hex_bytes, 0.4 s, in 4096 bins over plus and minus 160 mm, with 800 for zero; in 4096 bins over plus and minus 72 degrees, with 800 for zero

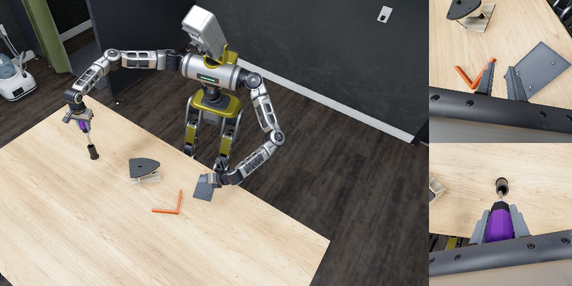R -584 1223 1100, -1 100 0, -98 -1 18, 32. L 12 1331 881, -66 67 34, 75 56 36, 22. Base. Camera 2222, 4 76 64, 100 -5 0

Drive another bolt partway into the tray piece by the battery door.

866491666800800800FF372B8928945D36D4A70E27800800800
